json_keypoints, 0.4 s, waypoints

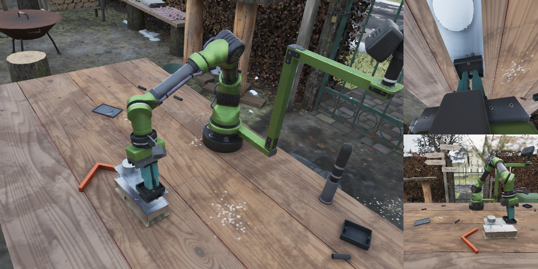R 437 182 133, -1 23 -97, -100 -7 0, 11. Camera 760 763 756, -53 -63 -56, -79 60 7
{"arm": {"points": [439.1, 154.6, 249.4, 453.0, 183.0, 132.6, 422.0, 180.7, 132.5]}}

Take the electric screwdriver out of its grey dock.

{"arm": {"points": [398.6, 201.2, 285.0, 419.3, 236.4, 168.4, 362.6, 220.6, 168.4]}}
